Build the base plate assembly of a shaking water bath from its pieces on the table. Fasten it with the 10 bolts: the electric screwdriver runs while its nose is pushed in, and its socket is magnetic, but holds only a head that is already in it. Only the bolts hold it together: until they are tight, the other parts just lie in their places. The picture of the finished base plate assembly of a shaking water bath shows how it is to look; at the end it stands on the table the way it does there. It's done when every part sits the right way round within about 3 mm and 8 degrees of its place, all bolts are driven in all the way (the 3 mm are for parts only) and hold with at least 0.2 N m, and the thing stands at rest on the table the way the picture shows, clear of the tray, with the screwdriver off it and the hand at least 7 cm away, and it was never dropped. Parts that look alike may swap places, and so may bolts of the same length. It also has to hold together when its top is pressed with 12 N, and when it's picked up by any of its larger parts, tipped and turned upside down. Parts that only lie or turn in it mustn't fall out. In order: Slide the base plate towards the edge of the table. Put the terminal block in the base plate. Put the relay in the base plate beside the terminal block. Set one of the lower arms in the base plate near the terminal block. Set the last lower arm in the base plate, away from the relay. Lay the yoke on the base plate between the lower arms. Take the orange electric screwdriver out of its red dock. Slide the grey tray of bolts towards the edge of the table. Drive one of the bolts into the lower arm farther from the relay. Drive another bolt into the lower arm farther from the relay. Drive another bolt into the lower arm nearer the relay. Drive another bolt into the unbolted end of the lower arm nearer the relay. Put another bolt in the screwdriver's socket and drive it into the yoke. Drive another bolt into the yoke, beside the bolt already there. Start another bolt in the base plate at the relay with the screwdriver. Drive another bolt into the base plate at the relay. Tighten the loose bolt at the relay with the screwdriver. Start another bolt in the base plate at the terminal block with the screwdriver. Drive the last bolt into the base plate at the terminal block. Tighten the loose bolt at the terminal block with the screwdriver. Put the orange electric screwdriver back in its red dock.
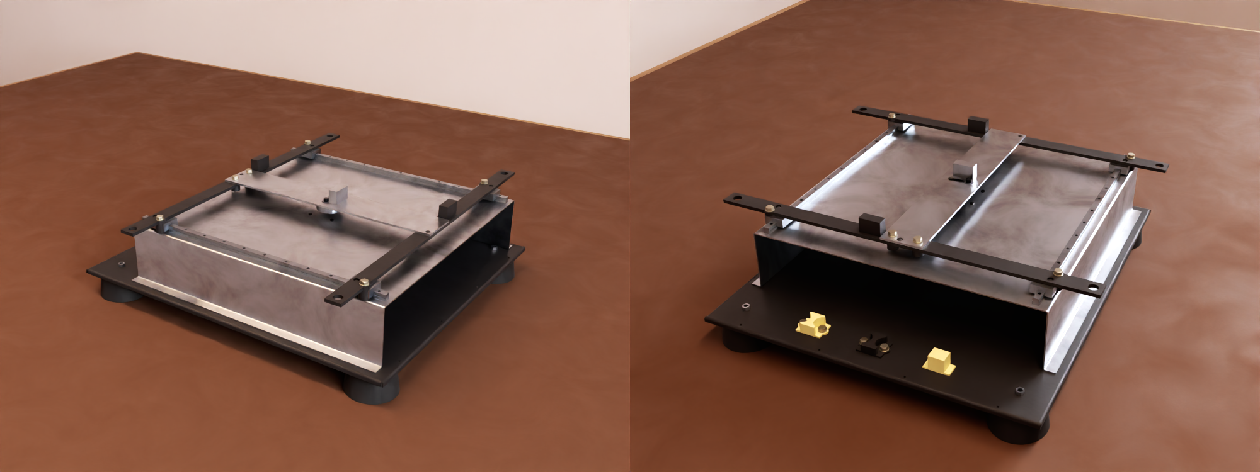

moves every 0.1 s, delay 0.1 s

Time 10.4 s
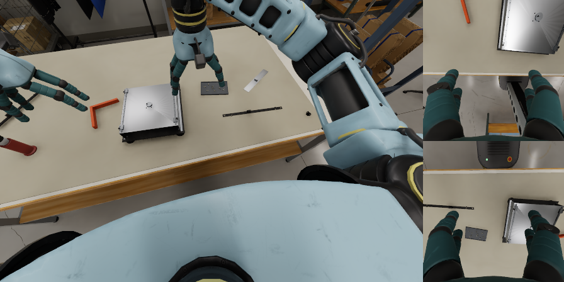C564 R491574326500600500403500477112t519434631i519566631m481566631r481434631e560551318 L402574306500600500597500523112t519566631i519434631m481434631r481566631e376551242 E486564

R501500499 L501499499
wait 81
E502499
E517489
E539475
E557464
E554466
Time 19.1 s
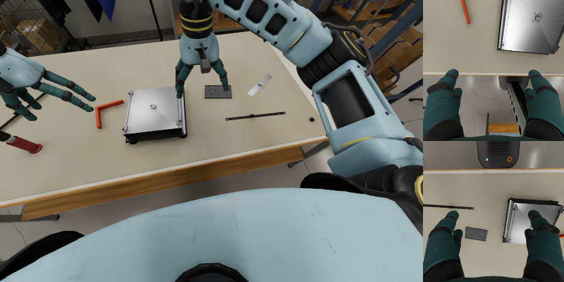C562 R496575326500600500402500482112t519434631i519566631m481566631r481434631e565551314 L406574311500600500598500518112t519566631i519434631m481434631r481566631e377552248 E489562

hold
hold
hold
hold
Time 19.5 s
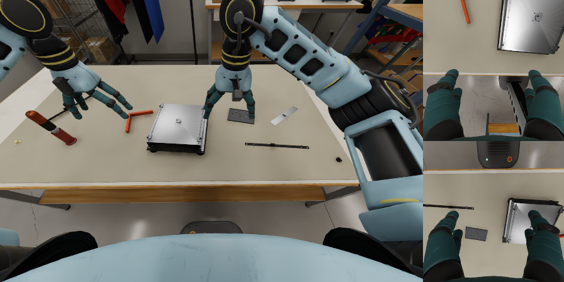C556 R514577324500600500400500501112t519434631i519566631m481566631r481434631e579554299 L422577325500600500600500499112t519566631i519434631m481434631r481566631e382554269 E500555

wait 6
L501500499
hold
R501499499 L501499499e500496499
hold
hold
